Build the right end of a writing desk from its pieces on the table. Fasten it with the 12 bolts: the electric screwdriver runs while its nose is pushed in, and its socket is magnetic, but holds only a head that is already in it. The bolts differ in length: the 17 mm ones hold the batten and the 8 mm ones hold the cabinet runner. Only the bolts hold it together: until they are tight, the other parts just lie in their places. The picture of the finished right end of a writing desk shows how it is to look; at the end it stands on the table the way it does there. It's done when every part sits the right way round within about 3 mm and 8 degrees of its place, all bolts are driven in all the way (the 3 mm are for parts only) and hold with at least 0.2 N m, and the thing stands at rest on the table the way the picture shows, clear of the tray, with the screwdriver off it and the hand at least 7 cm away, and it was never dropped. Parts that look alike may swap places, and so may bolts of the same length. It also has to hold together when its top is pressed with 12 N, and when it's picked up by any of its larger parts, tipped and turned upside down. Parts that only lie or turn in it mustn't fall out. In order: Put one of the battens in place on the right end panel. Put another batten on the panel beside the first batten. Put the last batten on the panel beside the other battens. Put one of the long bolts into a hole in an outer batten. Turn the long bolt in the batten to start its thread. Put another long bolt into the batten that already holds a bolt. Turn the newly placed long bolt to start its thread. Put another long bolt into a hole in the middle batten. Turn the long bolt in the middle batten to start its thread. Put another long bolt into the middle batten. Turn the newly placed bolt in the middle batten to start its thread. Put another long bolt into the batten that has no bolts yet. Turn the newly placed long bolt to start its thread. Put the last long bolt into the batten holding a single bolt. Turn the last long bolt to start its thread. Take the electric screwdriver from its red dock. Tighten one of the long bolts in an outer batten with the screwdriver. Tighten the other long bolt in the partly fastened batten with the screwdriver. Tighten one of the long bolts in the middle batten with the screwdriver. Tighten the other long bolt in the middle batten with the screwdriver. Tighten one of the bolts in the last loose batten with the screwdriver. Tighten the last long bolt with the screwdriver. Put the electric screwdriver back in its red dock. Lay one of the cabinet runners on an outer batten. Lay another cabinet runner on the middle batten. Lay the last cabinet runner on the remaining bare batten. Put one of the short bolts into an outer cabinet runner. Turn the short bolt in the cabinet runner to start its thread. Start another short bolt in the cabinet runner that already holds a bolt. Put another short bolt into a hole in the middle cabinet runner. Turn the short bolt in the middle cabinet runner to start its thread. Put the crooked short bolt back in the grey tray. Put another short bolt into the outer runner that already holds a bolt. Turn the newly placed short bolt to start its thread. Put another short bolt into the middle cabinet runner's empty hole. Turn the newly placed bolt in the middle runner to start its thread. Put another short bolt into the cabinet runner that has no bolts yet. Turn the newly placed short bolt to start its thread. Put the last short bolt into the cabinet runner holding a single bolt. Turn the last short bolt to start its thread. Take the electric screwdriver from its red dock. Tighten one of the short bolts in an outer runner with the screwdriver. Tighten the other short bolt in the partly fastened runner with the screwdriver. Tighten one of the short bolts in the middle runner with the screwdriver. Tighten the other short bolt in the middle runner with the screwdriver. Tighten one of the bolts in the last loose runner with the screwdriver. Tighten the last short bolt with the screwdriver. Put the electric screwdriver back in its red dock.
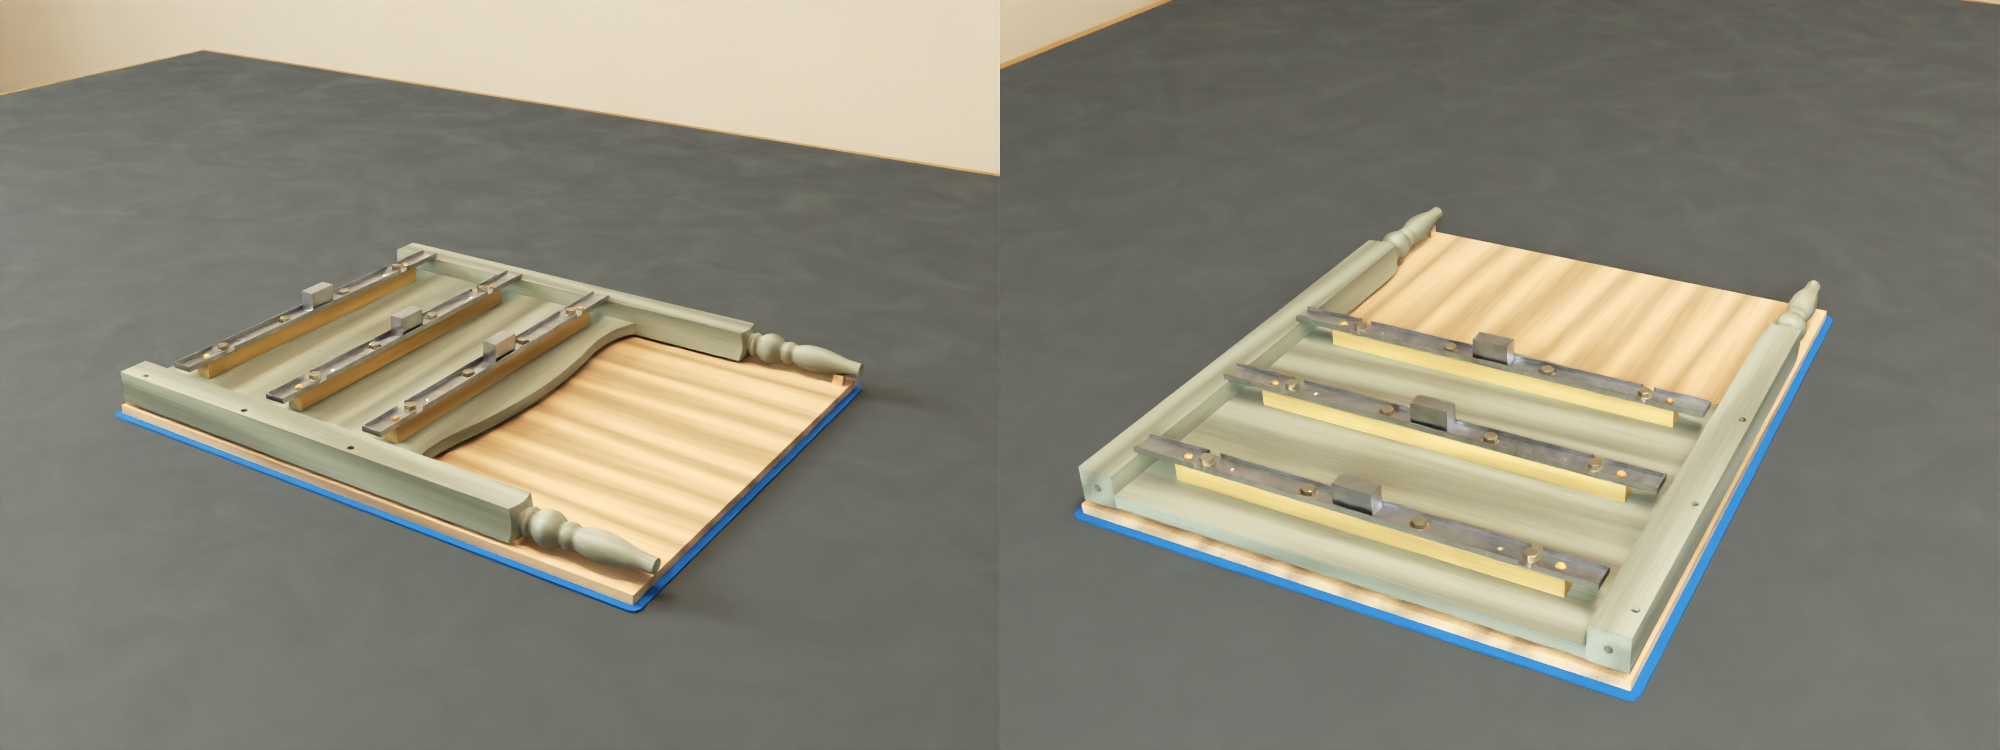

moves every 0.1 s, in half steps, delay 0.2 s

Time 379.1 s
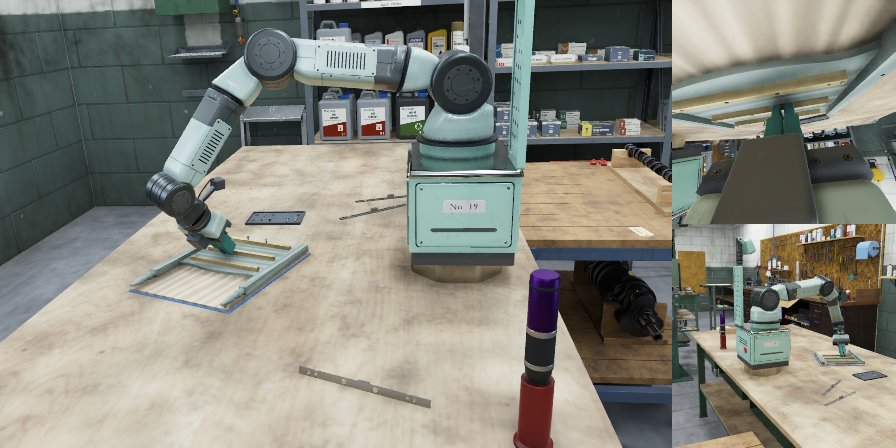C519 R435622569531574560411500546013e469520557

hold
hold
hold
hold
hold
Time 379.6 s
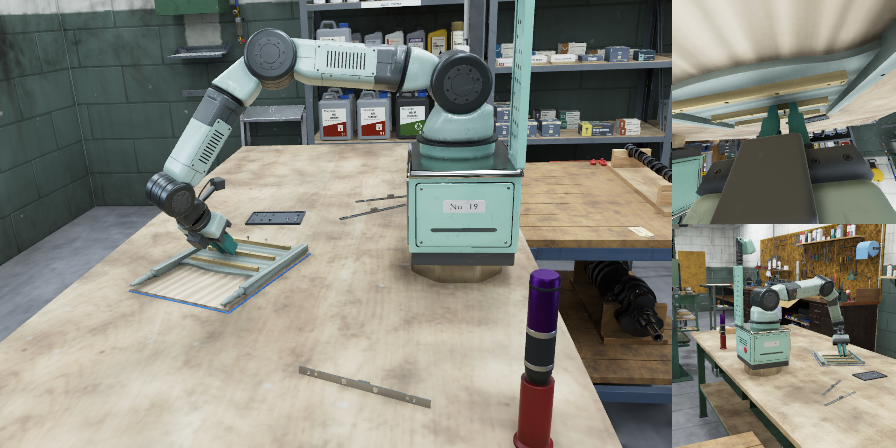C519 R435622569531574560411500546016e469520557

hold
hold
hold
hold
hold
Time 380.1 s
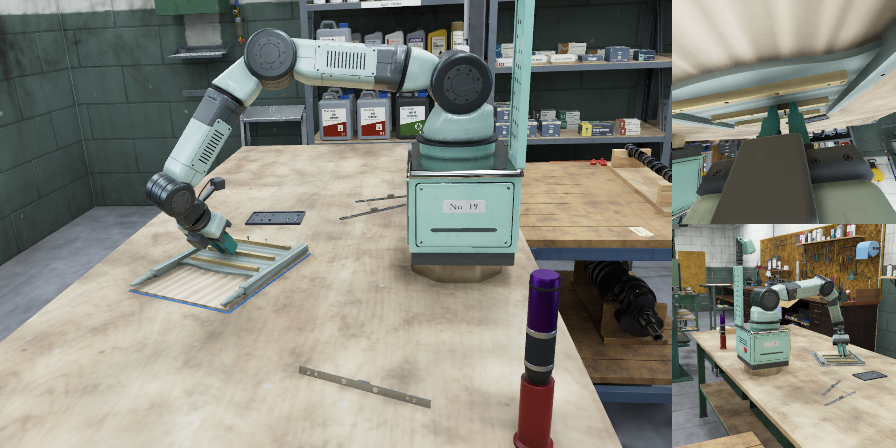C519 R435622569531574560411500546016e469520557

hold
hold
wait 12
R500500500498500501503
R501500502491500504500
R502498504483500511500
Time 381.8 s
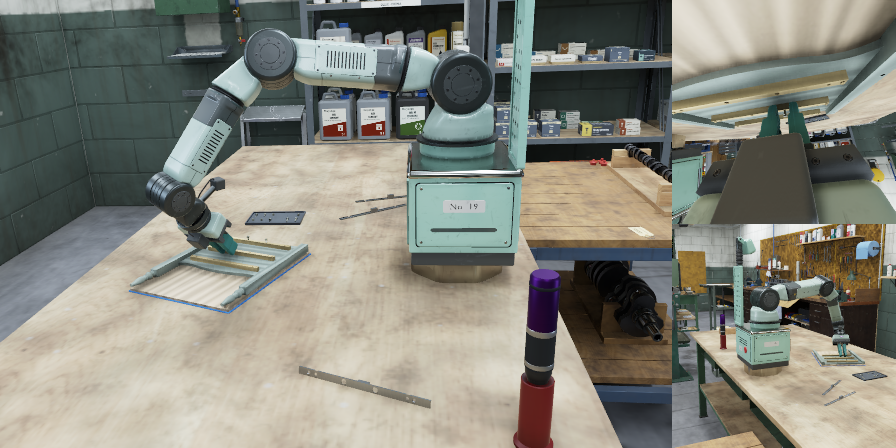C519 R435622569530575559411500546016e469520557

R503496505469500518500
R502496504454500525500
R501496506445500529500e540432614
R502498504442498528500
R502498504447488524500
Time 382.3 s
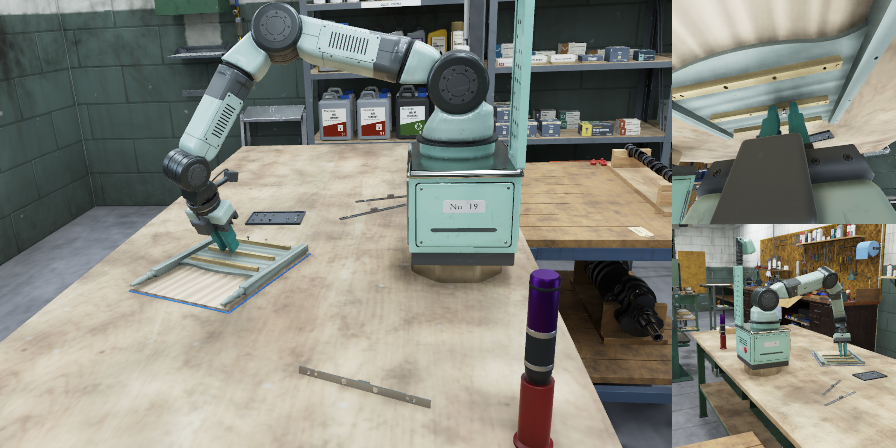C519 R436621570513595527411500545019e474505575

R501498502456472519500
R501500502472452511500
R500500500487432504500
R499500498494420501500
R500500500497418499500
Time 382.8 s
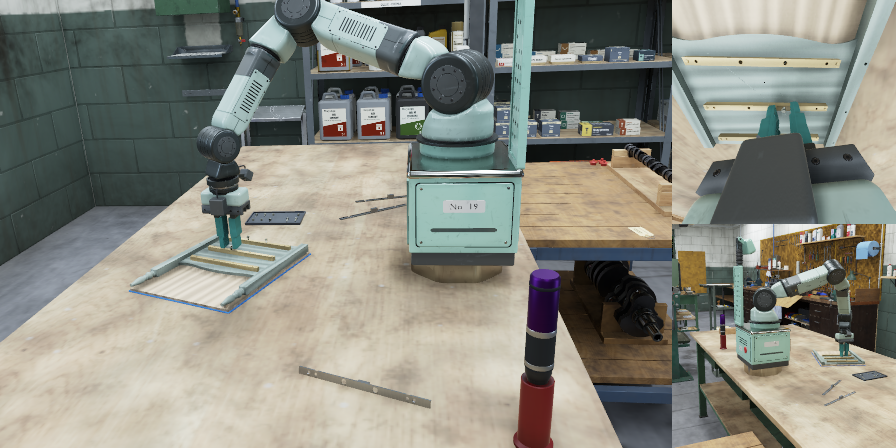C519 R436621570500600501401500512019e483502597

R501500502500414500500e507522528
R500500500500414500500
R500500500500414500500
R500500500500416500500
R500502500500418500500
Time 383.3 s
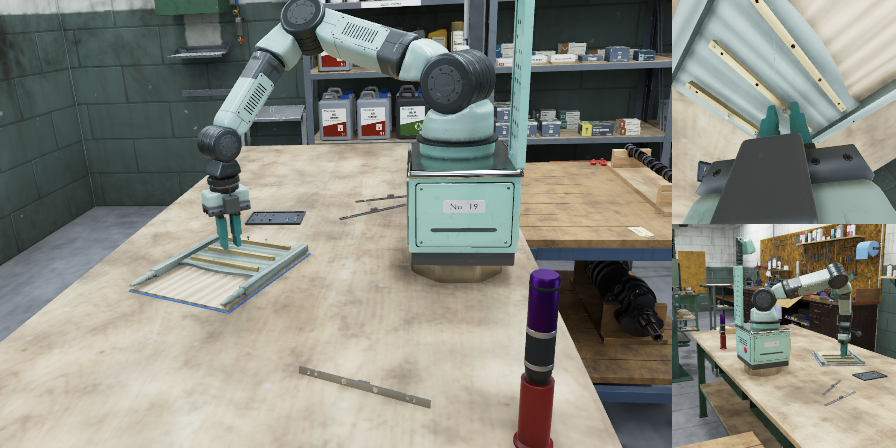C519 R436621570500600500422500438019e485507604

R501502502500422500500e506520517
R500504500500438500500
R500502500500458500500
R500502500500476500500
hold
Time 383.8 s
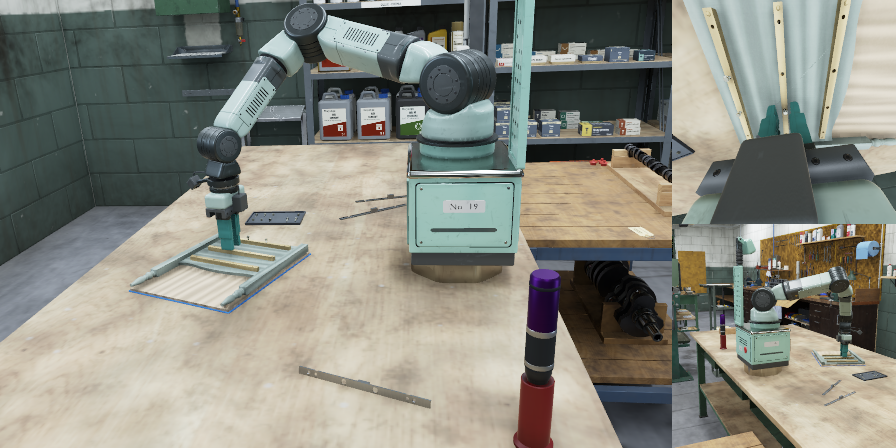C519 R436622570501600500475500403019e486510607

hold
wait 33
R499500498
hold
hold
hold
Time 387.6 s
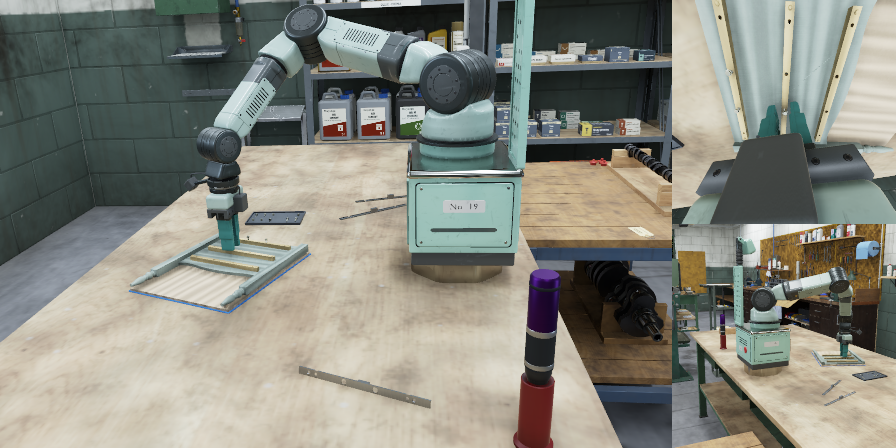C519 R436622570501600500476500403019e486511607

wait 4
R500498500500500500495
hold
R500500500
hold
R500500500500500500496
R500500500
R500500500500500500497
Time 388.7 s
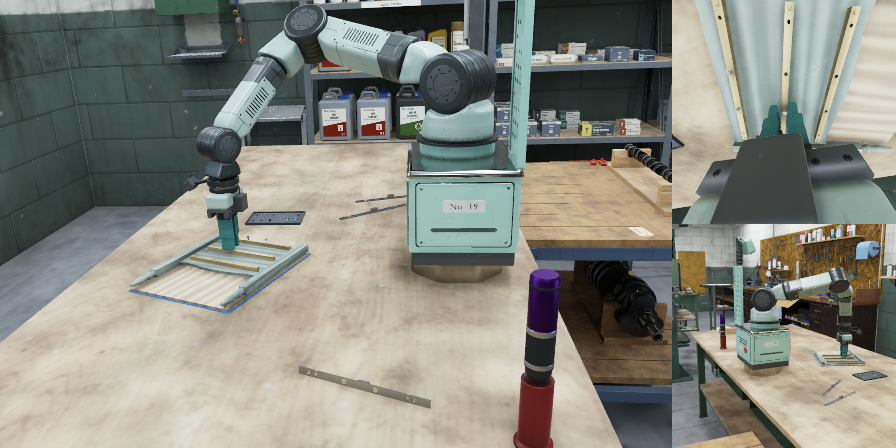C519 R436622570501600500476500403010e486511607

hold
R500500500500500500497
hold
hold
hold
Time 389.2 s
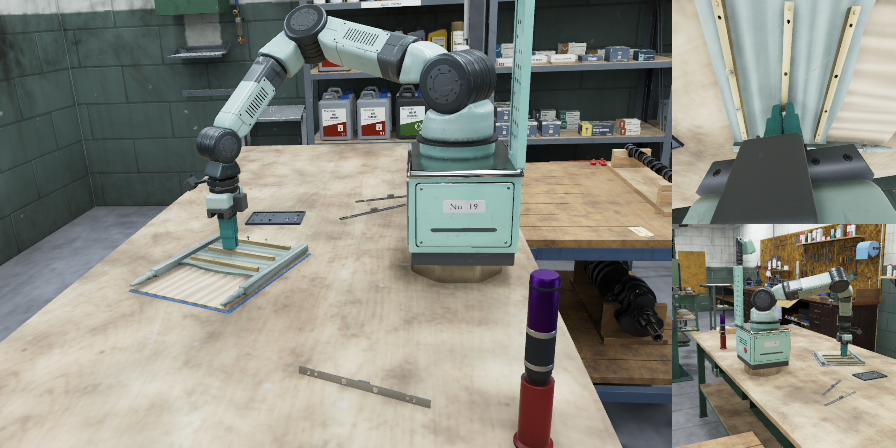C519 R436622570500600500476500403006e486511607

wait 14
R500502500
hold
hold
hold
hold
hold
hold
R501504502
R501502502
hold
hold
hold
R500502500500514500500
R501502502500534500500
R500502500500558500500
R501502502502578499500
R500502500502592499500
R501502502500594500500
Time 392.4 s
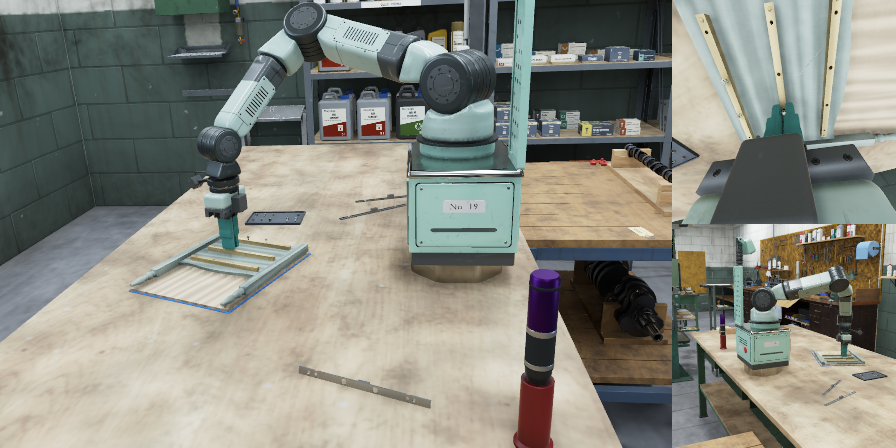C519 R436622570500600499447500415006e486508605

R501502502500594500500
R503502501502594499500
R503502501502596499500
R503502501501596497500
R502502499499596498500
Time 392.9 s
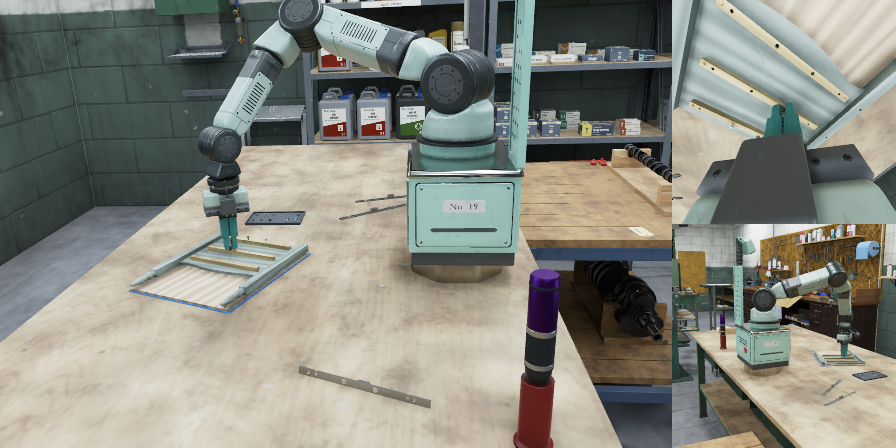C519 R436622570499600500400499495006e484502597

R502502499500594500500
R502502499500596500500
R502502499499596498500
R502502499499594498500
R502502499501594497500
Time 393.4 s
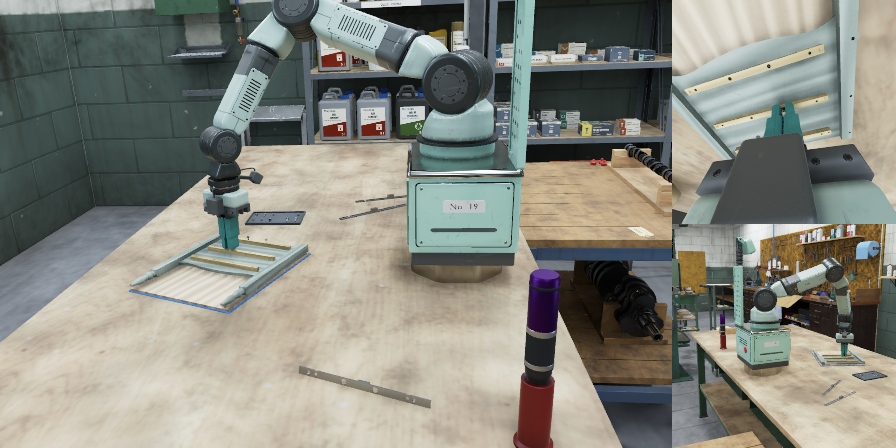C519 R436622570499600500428500569006e482497588

R502502499501594497500
R502502499500596500500
R502502499500596500500
R500502500499594498500
R500502500499594498500
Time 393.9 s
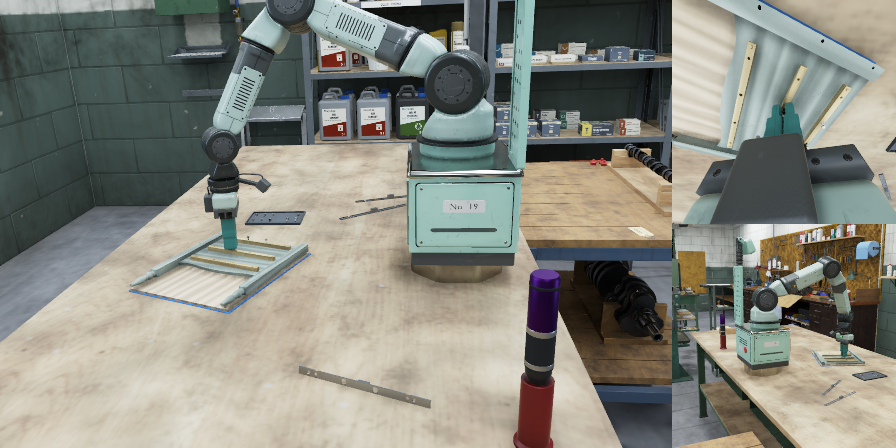C519 R436622570499600500508500600006e480494578

R500502500500594500500
R499502498500596500500
R499502498502596499500
R499502498502592499500
R500502500500594500500
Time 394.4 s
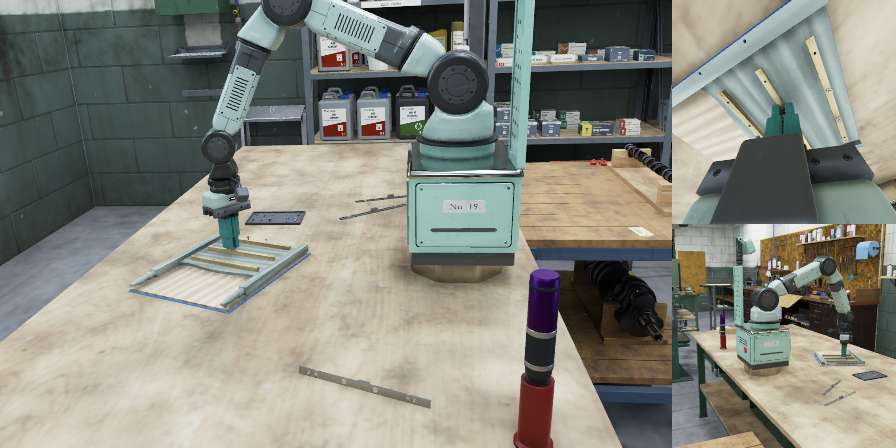C519 R436622570500600500587500549006e478493569

R500500500500596500500
R500500500500596500500
R500502500501594502500
R500502500501596502500
R500502500500594500500
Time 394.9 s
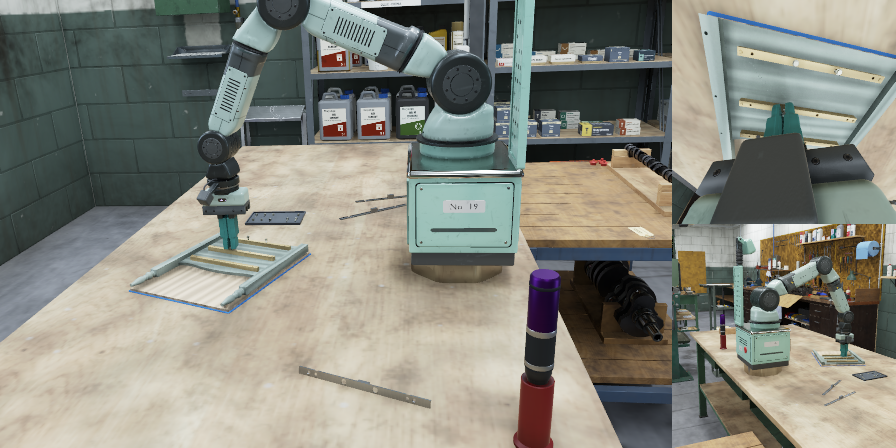C519 R436622570500600500593500463006e477493559

R498502501500594500500
R498502501502594499500
R498502501502594499500
R500502500500592500500
R500502500500578500500
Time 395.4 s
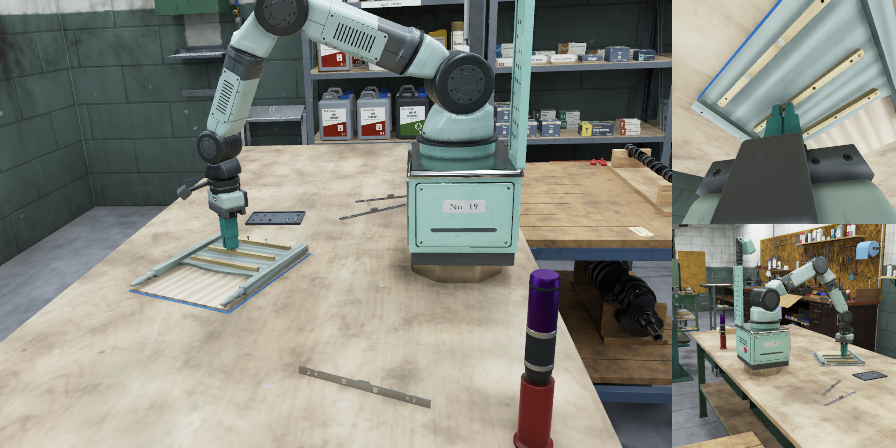C519 R436622570501600500539500408006e477495550

R500500500502558499500
R500500500502534499500
hold
R501500502501502502500
hold
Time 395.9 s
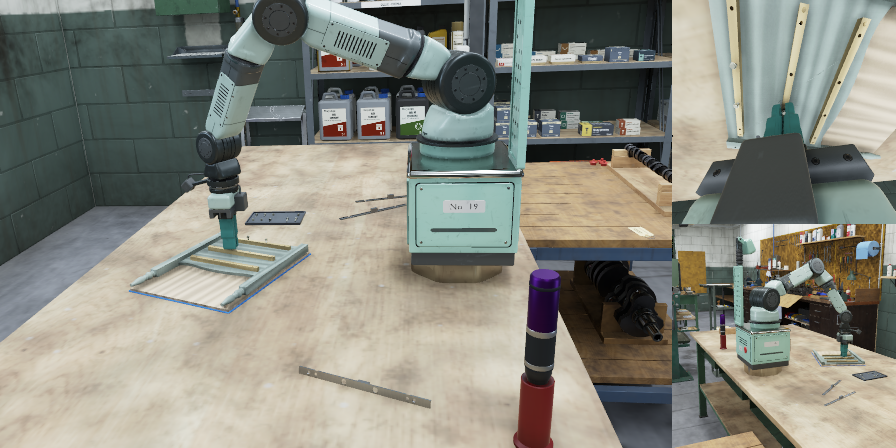C519 R436622570501600500484500401006e477497544

hold
Re499532434
hold
R499502498500498500505
hold
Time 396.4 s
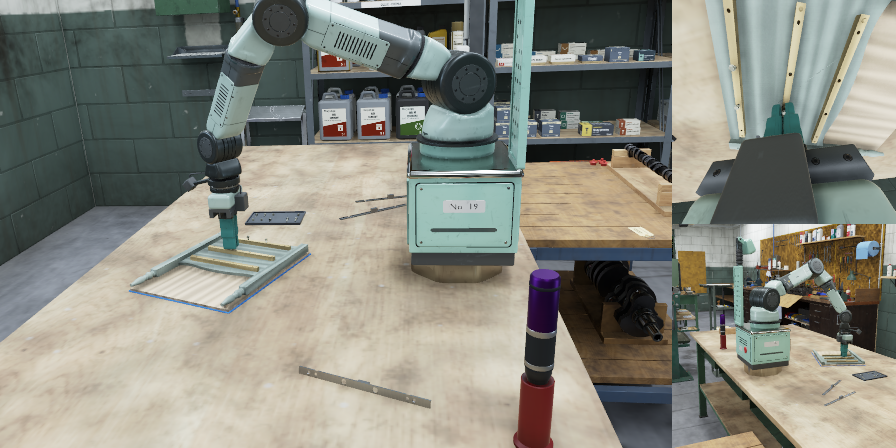C519 R436622570500600500484500401006e477501536

R500502500
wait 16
R500500500
hold
hold
R498498501
hold
R497496499
hold
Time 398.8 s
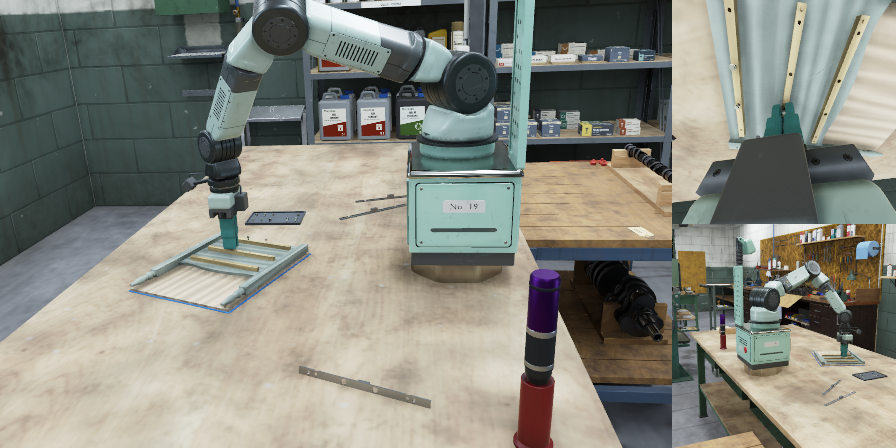C519 R436622570500600500485500401006e477501536

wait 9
R498496501
R498496501500500500514
R498496501500500500508
hold
hold
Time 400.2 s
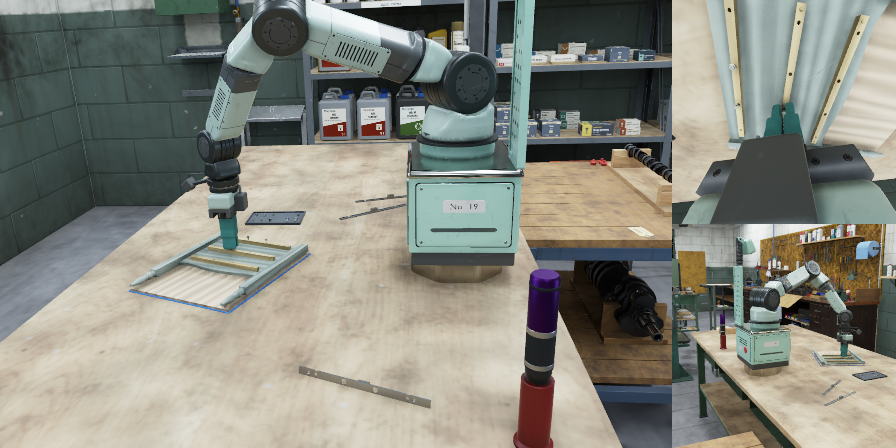C519 R436622570501600500485500401006e477501536

hold
hold
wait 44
R500494500
R501482502
R501478502500492500500
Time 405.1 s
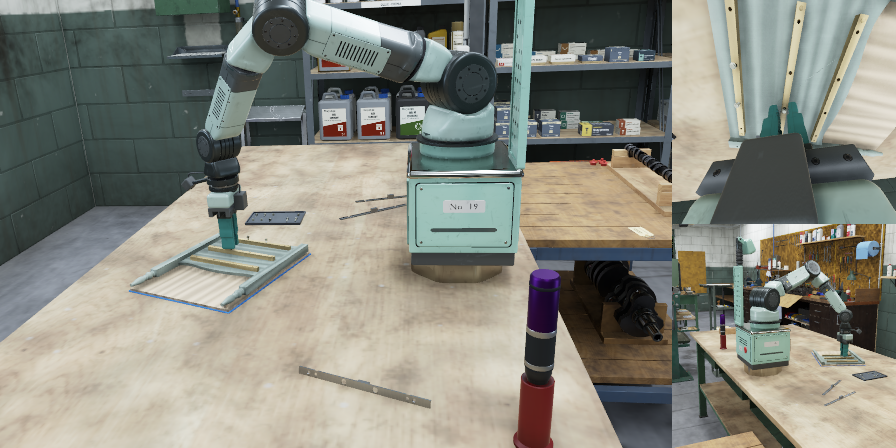C519 R436621570500600500485500401014e477501536

R500480500500478500500
R501486502500462500500
R502486504500450500500
R503488505500442500500
R504488507500440500500
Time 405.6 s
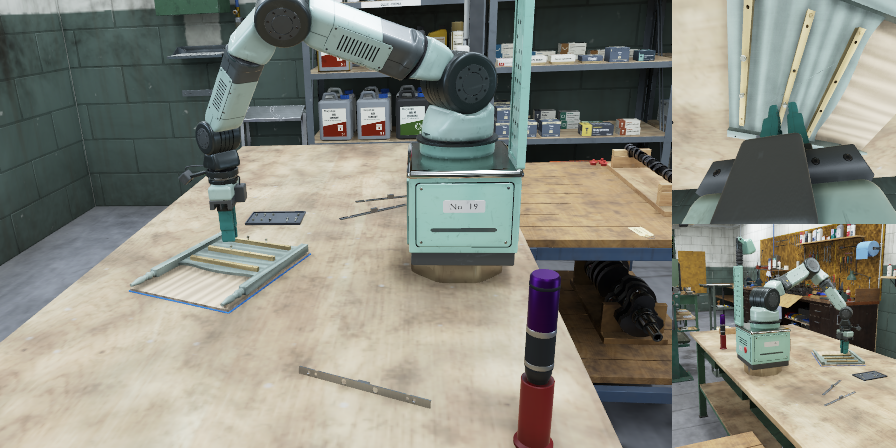C519 R436616571501600500506500400014e479496538

R504490507500438500500
R504490509500436500500
R505490511500436500500
R506490513500438500500
R506492513502438499500
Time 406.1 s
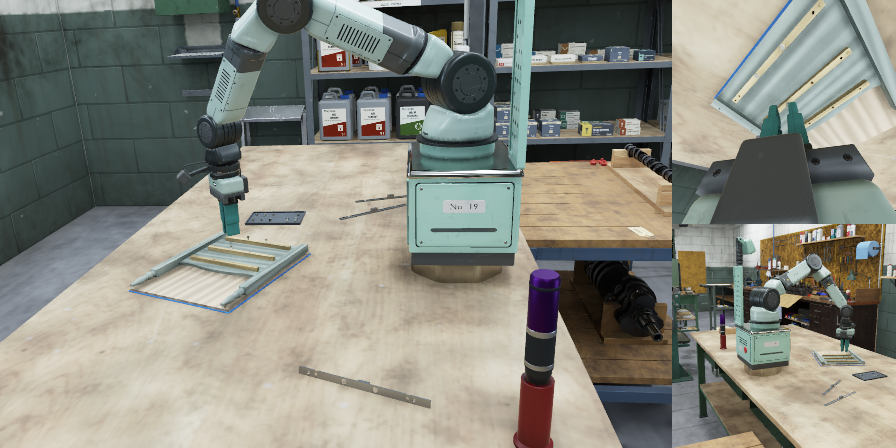C519 R437613573500600500559500420014e480490545

R504490513502436499500
R507492514500436500500
R507494514500438500500
R507494514502438499500
R507494514502436499500
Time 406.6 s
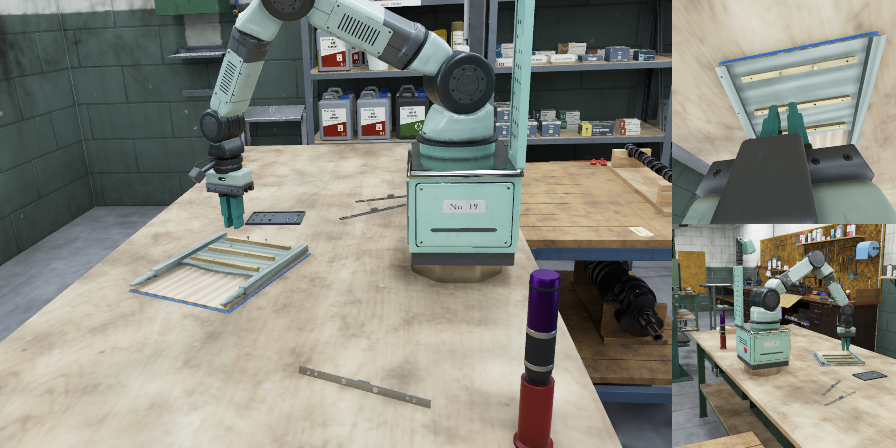C519 R439611576500600501594500466014e481486553

R506494517502438499500
R509494518502438499500
R509496518500438500500
R507498519500436500500
R507496519503438501500
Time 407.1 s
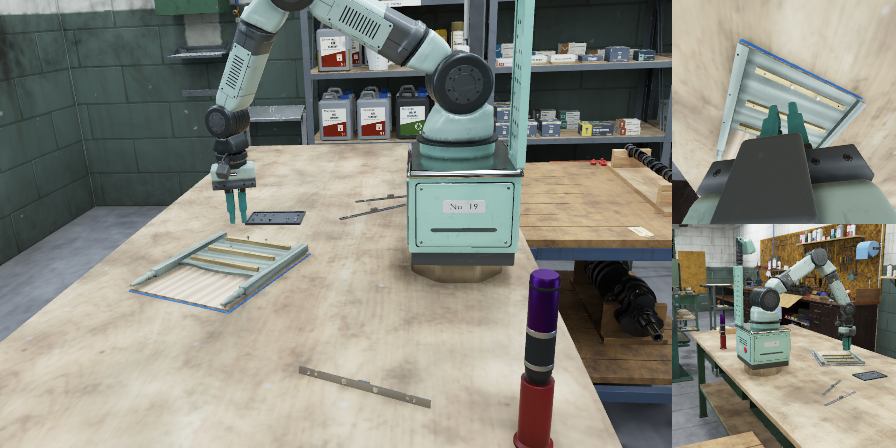C519 R441610581500600503597500525014e483483562

R511494522503438501500
R511494522501438502500
R511496522501438502500
R511496522503438501500
R511498523503436501503
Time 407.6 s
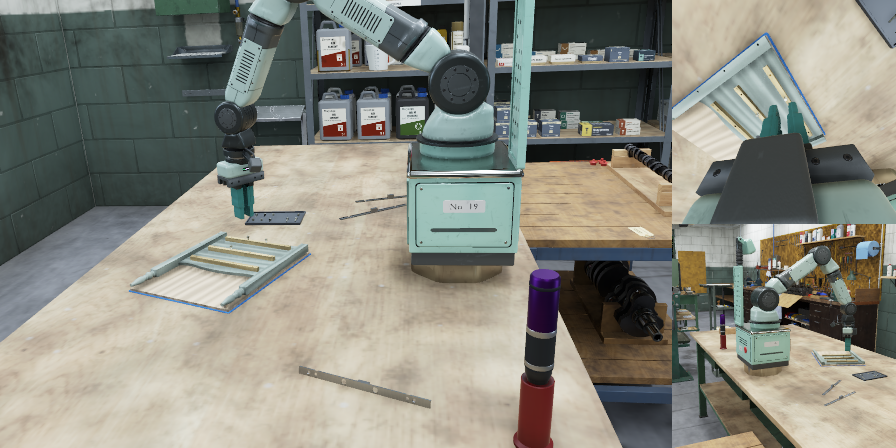C519 R443608586497600503567500574014e487480572

R511498523501438502500
R512496525500436504496
R510496526500438504500
R511498528500438504500
R511500528500438504500
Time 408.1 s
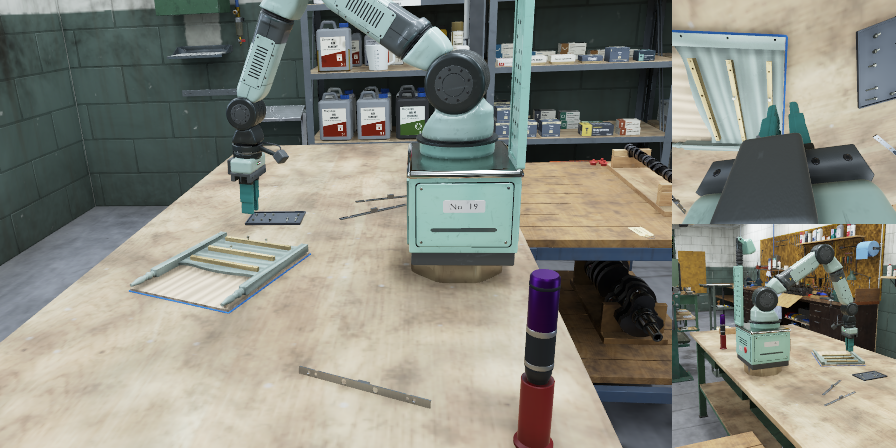C519 R446607594493600501507500600013e492479584

R512500530500438504500
R515500531498438505500
R516500532497438504500
R515500535495436504500
R515502535496436506500
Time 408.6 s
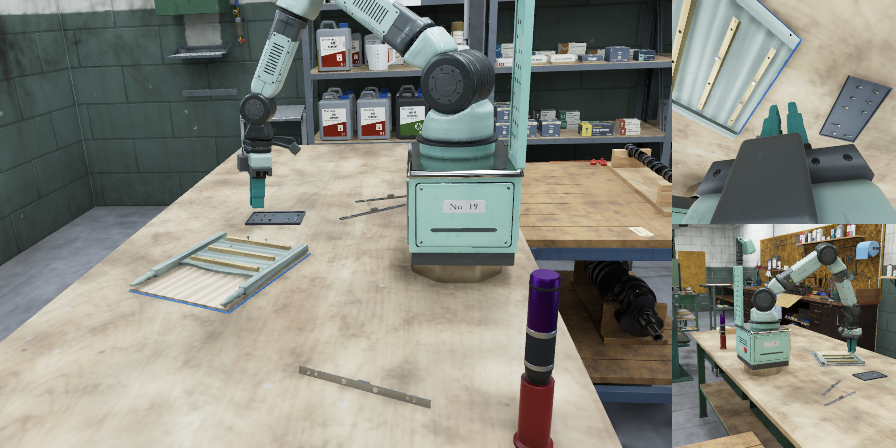C519 R450607601490599495456500590013e500480601

R517504539495438507500
R518504542492438506500
R521506548490440507500
R523508547489442505500
R524510549487448504500
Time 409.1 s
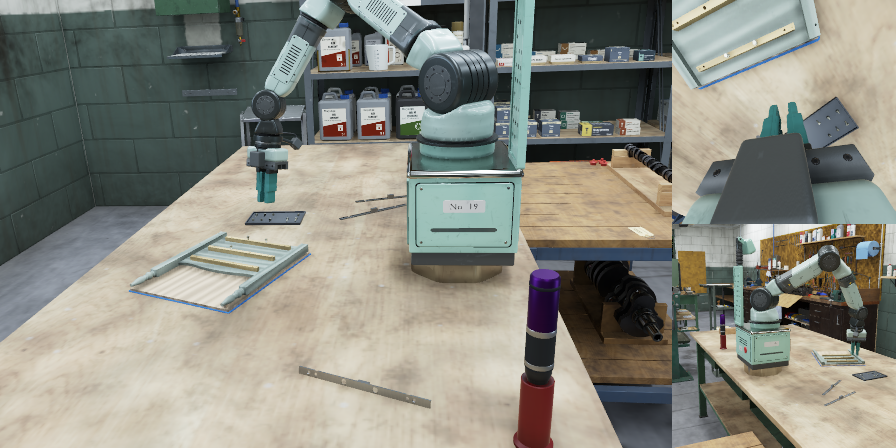C519 R454608611491598483413500550013e513489623

R524510555485452505500
R524514553482462504500
R520518546484476503500
R518520536486486503500
R512518525487494502500
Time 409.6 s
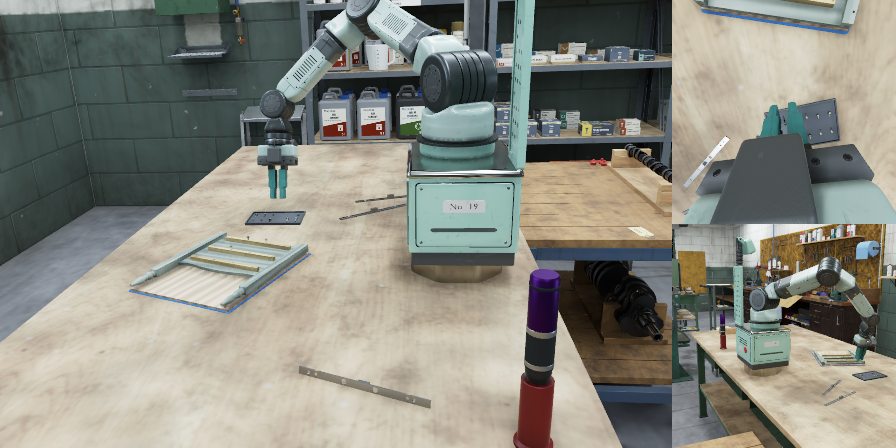C519 R460611625497594467401500510013e525505637

R507518514491498500500
R504516509493500499500
R503514505494502501500
R499510503
R498506501498502501500
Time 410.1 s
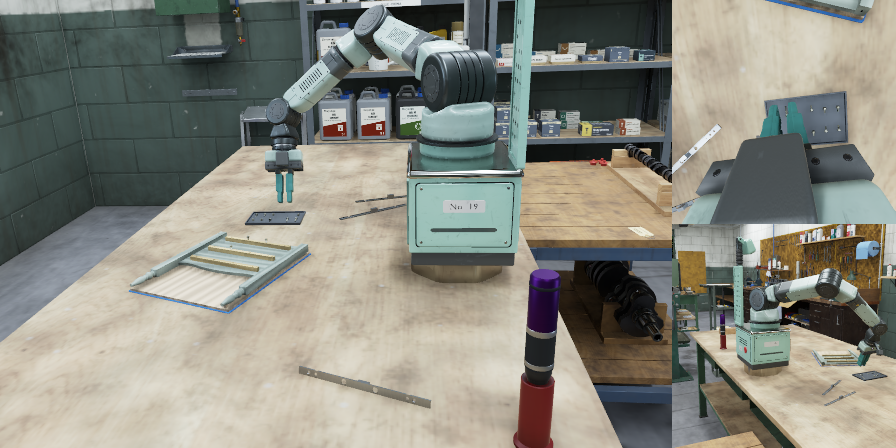C519 R462616630498591458400500506013e528514641

hold
hold
R500500500
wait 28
R500502500
R502508504496500500500
R501512506491500500500
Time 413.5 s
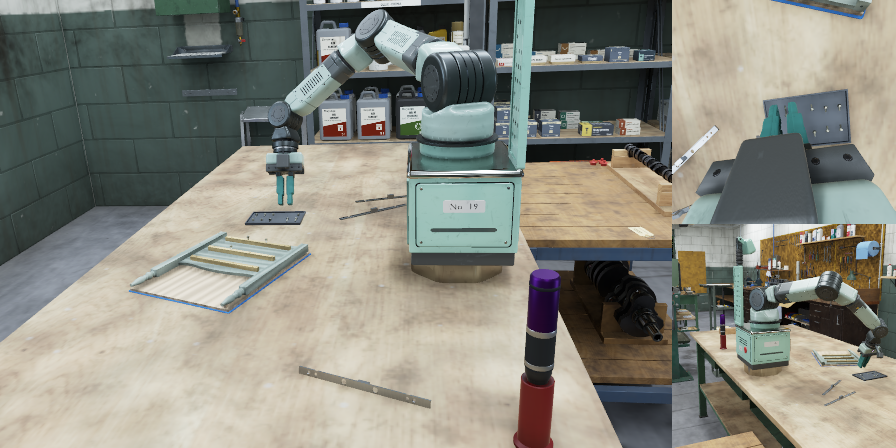C519 R462617631497590456400500507013e528515641

R500512504487498500500
R499510503481498502500
R500510500477498502500
R501510497476500501500
R501508497479498502500
